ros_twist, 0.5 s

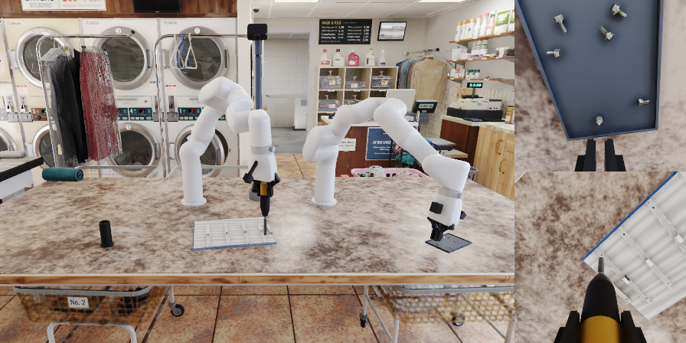R 497 21 214, -9 8 -99, -58 -82 -1, 36. L 530 663 51, 8 -19 -98, 94 35 1, 7. Camera 1715 -6 627, -96 0 -27, 0 100 0

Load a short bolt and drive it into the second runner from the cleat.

right_twist: {linear: {x: 0.000, y: -0.002, z: -0.021}, angular: {x: 0.00, y: 0.00, z: 0.00}}
right_gripper: {position: 0.001}
left_twist: {linear: {x: 0.000, y: 0.000, z: 0.000}, angular: {x: 0.00, y: 0.00, z: 0.00}}
left_gripper: {position: 0.009}
